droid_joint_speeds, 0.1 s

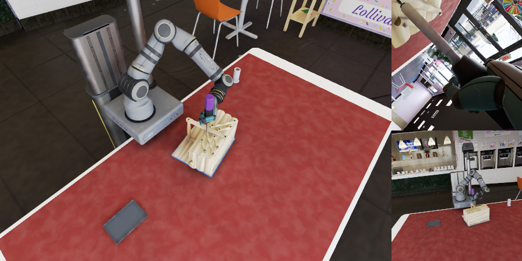R joints -90 41 -59 110 -45 82 35, 380 51 267, -35 -93 -8, 94 -34 -6, 0, tips 31 55 85, 16 29 61, 5 28 60. Torso joints 515. Base. Camera 761 -390 946, -40 46 -79, 74 67 1

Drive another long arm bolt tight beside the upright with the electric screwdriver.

[0.00, 0.00, 0.00, 0.00, 0.00, 0.00, 0.00, 1.00, 0.000, 0.000, 0.000, 0.000, 0.000, 0.000, 0.000, 0.000, 0.000, 0.000, 0.000, 0.000, 0.00]
